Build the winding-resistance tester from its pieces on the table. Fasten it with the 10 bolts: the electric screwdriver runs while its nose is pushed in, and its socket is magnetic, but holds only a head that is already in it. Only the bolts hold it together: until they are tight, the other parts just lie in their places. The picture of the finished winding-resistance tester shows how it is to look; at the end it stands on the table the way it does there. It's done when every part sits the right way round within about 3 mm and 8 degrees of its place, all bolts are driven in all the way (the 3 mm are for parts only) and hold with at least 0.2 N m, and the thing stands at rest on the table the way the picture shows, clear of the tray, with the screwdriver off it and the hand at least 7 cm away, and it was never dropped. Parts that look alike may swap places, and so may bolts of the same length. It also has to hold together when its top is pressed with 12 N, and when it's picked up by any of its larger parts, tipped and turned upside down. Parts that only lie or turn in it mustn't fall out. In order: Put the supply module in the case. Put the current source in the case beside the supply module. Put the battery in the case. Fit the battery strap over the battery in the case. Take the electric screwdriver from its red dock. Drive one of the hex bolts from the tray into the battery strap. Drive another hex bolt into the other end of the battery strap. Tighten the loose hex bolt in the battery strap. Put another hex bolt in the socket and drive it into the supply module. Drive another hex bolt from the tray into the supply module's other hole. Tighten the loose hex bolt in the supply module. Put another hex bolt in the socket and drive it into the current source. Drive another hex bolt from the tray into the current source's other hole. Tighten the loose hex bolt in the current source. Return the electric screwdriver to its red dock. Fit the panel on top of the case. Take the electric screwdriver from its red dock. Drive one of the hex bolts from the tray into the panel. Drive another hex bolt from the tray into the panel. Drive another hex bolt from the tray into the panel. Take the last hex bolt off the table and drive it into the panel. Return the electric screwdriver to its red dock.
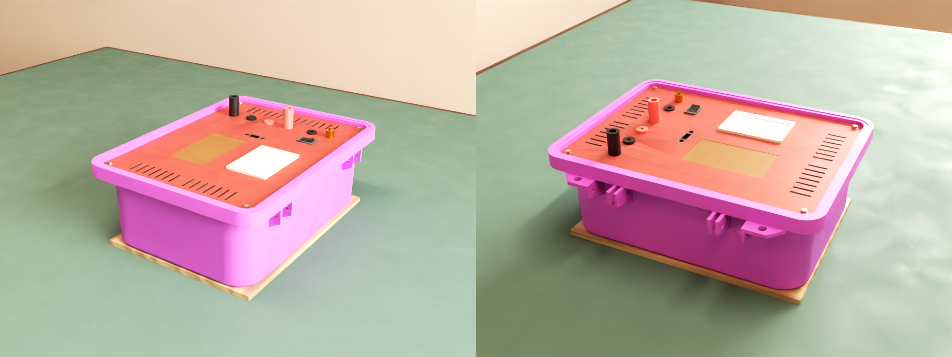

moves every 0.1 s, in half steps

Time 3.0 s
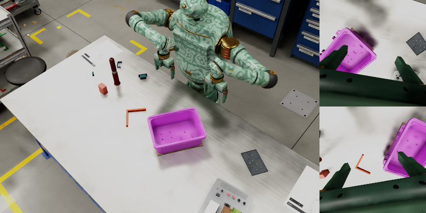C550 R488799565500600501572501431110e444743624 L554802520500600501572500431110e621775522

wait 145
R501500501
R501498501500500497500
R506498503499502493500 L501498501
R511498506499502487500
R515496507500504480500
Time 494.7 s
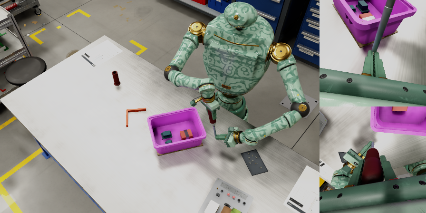C550 R550817497519598489447520583035e498790555 L559859492425553539547500588001e663806496

R501498501487432507500
R501496501493458504500
R500496503497486500500
hold
hold
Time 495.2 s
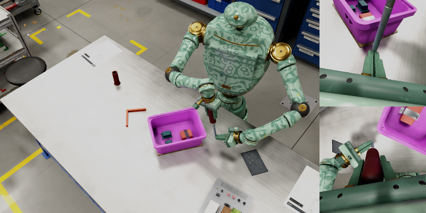C550 R550817497519598489428522566035e499792555 L559859492425553539547500588002e663806497

hold
hold
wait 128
L500500500500500500515
L500500500500500500508
hold
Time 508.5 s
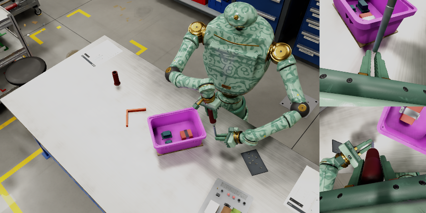C550 R550817497520597489428522566035e499792555 L559859492425553539547500588009e663806497

hold
L501500501
L504506499
R500494500 L511514495
R499484501 L524518485
R493472504 L540518475
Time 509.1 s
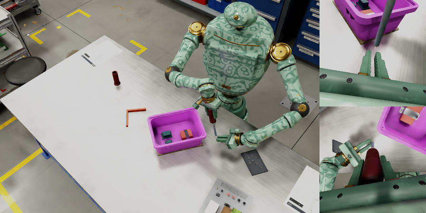C550 R549816497520597489428522566035e499791555 L561862490425553539547500588009e663807497

R480458505 L557512464
R467448504499498501500 L569504453497500497500
R452448502500494503500 L574498447496500490500
R436452500501490507500e479462507 L577496445493498482500
R421466496503480514500 L579496443486498469500
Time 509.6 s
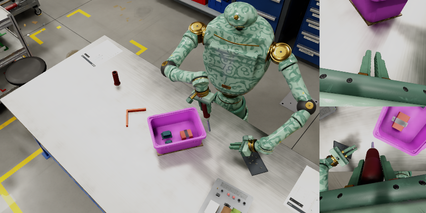C550 R539804497517598491424519563035e493781556 L580864478429560537546500589009e671803498

R417482494504472518500e480458508 L582496443482498456500
R421506496505470520500e483468508 L584498443477496444500
R432528496505470520500e489488508 L587498443473494437503
R453546498504476516500 L589500442471494436503
R473558501504486510500 L587502441471494436496
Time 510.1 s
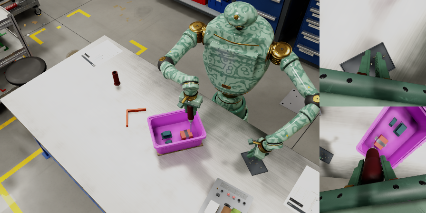C550 R520808496502600498409503541035e490777558 L603863462467593518541497591012e675788493

R489564500501494504500 L579510446470494440500
R497564500 L567518454473494446500
R500558503 L551526467479496459500
R500550503 L534528478483498471500
R500536503500500500500 L519526490490498484500
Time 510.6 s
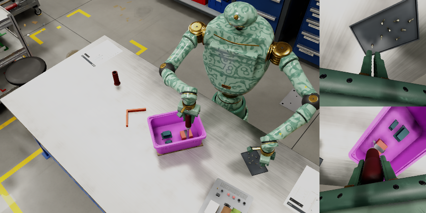C550 R518825496500600499408501539035e491789560 L619869451508600497536500593007e669785490

R501520504 L506520497
R503506503
R501500501 L500502503
hold
hold
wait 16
